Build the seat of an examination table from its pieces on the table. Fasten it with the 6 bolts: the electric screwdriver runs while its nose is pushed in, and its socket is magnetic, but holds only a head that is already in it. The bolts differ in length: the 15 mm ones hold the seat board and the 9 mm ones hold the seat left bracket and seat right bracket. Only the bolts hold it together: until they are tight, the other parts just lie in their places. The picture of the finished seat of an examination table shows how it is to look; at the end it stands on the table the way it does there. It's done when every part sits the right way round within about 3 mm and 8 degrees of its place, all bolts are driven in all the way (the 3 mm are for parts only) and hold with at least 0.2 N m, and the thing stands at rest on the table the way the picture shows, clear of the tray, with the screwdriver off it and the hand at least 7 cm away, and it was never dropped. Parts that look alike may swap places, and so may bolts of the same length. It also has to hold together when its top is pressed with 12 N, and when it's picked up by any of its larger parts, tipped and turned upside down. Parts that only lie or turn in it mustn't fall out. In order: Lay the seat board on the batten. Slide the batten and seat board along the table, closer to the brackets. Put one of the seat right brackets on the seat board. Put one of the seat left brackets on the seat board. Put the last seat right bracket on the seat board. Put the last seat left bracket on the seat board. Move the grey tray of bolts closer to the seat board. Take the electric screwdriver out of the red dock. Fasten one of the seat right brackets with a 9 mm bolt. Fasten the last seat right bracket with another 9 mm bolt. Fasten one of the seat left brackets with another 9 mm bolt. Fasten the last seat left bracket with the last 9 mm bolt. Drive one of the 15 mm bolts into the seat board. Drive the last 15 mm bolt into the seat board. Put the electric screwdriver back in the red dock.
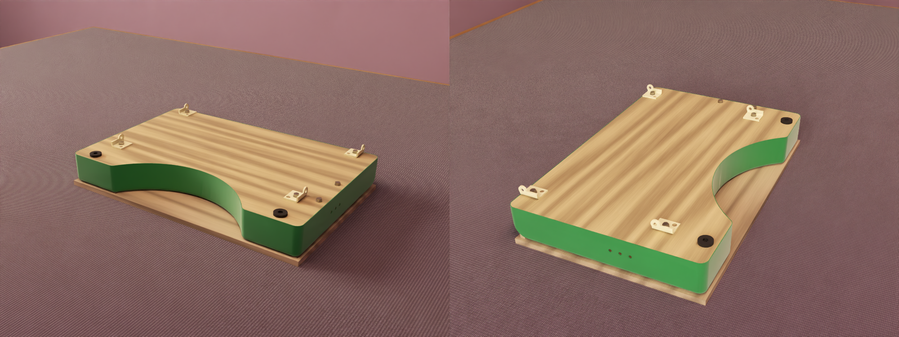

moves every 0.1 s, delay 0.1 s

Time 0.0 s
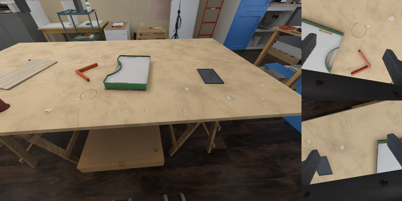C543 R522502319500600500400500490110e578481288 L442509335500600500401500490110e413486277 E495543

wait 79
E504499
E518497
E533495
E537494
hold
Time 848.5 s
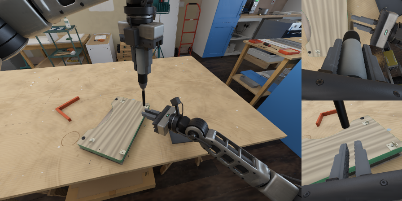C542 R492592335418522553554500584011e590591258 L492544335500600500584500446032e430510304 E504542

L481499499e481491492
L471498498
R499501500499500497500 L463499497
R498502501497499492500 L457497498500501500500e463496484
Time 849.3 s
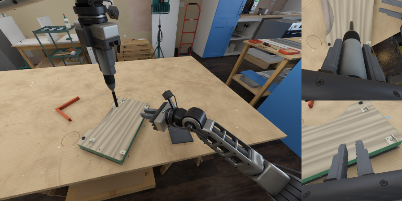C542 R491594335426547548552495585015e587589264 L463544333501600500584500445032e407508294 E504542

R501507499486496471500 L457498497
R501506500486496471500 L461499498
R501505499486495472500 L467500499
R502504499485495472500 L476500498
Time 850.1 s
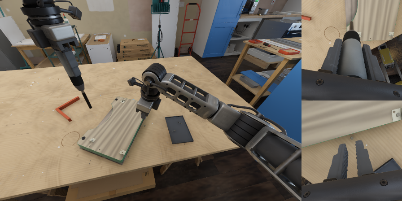C542 R492598334486599509534497594015e563565295 L439545331501600501584500445032e391513282 E504542

R502500499493497489500 L500499499
hold
hold
R500500500500500500500
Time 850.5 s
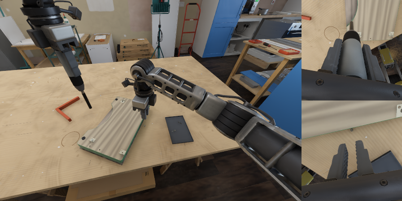C542 R493598334500600500530500595015e553559298 L439545331501600501584500445032e391513282 E504542

hold
hold
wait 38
R500502500
R500509501
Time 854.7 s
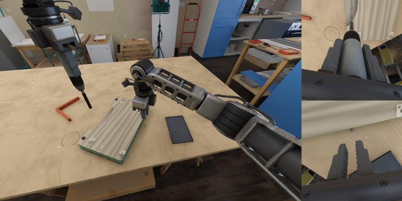C542 R493598334500600500530500595015e553559298 L439545331501600501584500445032e391513282 E504542

R500516501
R500520501
R500520501
R500520501
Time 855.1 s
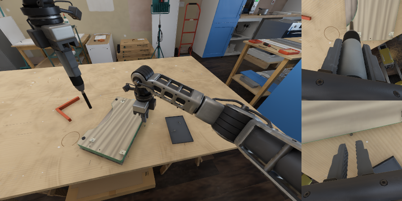C542 R493606335500600500530500595015e553562297 L439545331501600501584500445032e391513282 E504542

R500519500
R500517499
R500515499
R499511500
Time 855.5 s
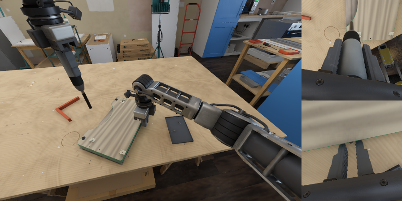C542 R493613335500600500530500595015e553564296 L439545331501600501584500445032e391513282 E504542

R499507499
R500506499
R501506500
hold
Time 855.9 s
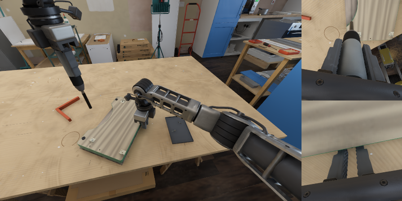C542 R492617334500600500530500595015e553566295 L439545331501600501584500445032e391513282 E504542

hold
R500499500500500500485
hold
hold
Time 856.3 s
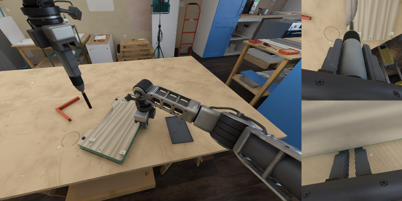C542 R493617334500600500530500595006e553566295 L439545331501600501584500445032e391513282 E504542

R500500500
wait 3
R500497500
R500493500
R501489500
R502486499
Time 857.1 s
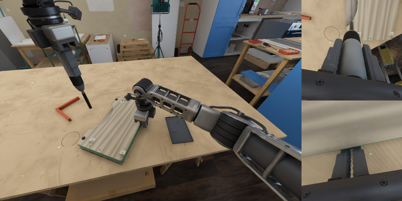C542 R493615335500600500530500595006e553565296 L439545331501600501584500445032e391513282 E504542

R503482498
R505479498
R505481498
R504485499
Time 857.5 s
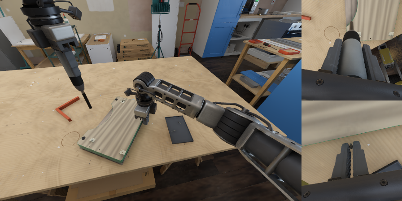C542 R494608334500600500530500595006e555563297 L439545331501600501584500445032e391513282 E504542

R502491499
hold
hold
R500500500
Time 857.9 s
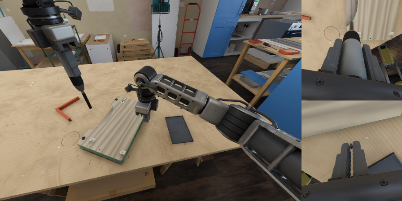C542 R495604334500600500530500595006e556561297 L439545331501600501584500445032e391513282 E504542

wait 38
R502500500
R510501498499500497500
R520502496498501493500e509495502
R531502494496501490500e516487505
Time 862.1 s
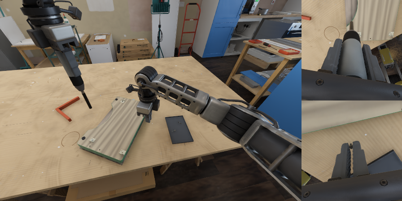C542 R499605333505600499531500595006e558560298 L439545331501600501584500445032e391513282 E504542

R539502492495500487500e520482506
R543502490495500486500e521480505 Le500497499
R544502490495500486500e520479503
R544502490494500486500e518479503
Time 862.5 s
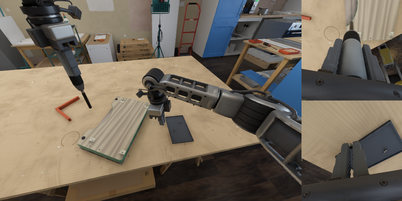C542 R515605330522597493531500595006e565554300 L439544331501600500584500445032e391512282 E504542

R542504490494500486500e515480502 L500499500
R537506491496501487500e511484501
R530507493497501489500e507488501
R518513495497500493500e502493501
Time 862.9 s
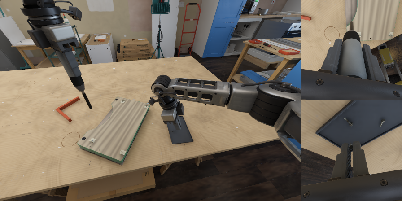C542 R532608326541590487532500595006e572546300 L439545331501600501584500445032e391512282 E504542

R508516499e498496502
R503514501
R501511500
R499508500
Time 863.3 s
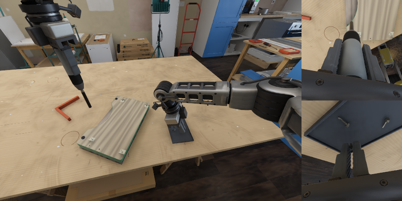C542 R536612326545588485532500595006e572543301 L439543331501600501584500445032e391512282 E504542

R499507500
hold
R500501500500500500514
R500500500500500500508
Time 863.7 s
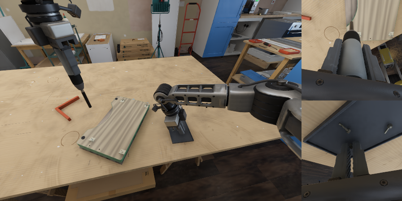C542 R535615326545588485531500595006e571545301 L439543331501600501584500445032e391512282 E504542

hold
hold
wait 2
R500499500
R500495500501500501500
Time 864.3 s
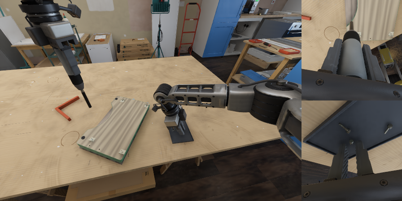C542 R535615326545588485531500595014e571545301 L439543331501600501584500445032e391512282 E504542

R500490499501500502503
R500490499503500508500
R500492500505500516495
R501493500508500522500
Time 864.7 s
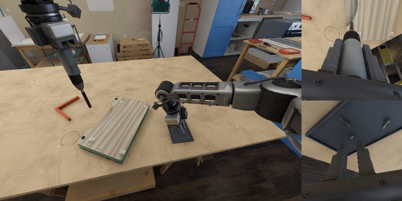C542 R535612325537592488531500595017e579543299 L439543331501600501584499445032e391512282 E504542

R501493500509500525493
R501494499508500522500
R500495500505500516500
R500497500502500508500
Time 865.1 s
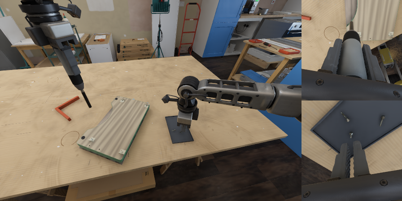C542 R536609325508600498531499595008e594543293 L439543331501600501584500445032e391512282 E504542

hold
hold
R500500500500500500500
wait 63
R500502499500502500500
R500507499500507500500
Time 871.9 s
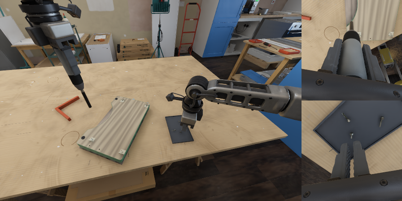C542 R536608325500600500531500595008e598543290 L439543331501600501584500445032e391512282 E504542

R501511499500512500500
R501513499500514500500
R501513500500513500500
R501510499500509500500
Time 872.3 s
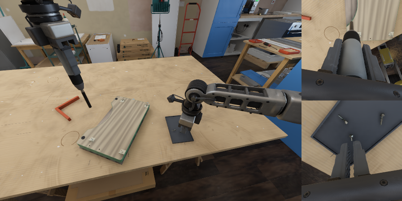C542 R536612325500600500545500589008e597545290 L439543331501600501584500445032e391512282 E504542

R501507499500505500500
R501505499
R501505500500501500500
R500505500
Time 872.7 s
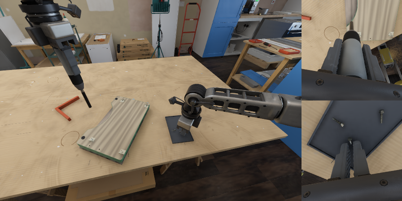C542 R536616325500600500553500585008e597547289 L439543331501600501584500445032e391512282 E504542

R500504500
R500502500
R500502500
R500502500500500500493
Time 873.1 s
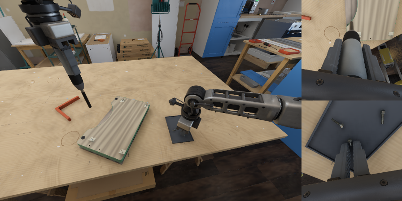C542 R536617325500600500554500584008e597548289 L439543331501600501584500445032e391512282 E504542

hold
hold
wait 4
R500499500
R500494500
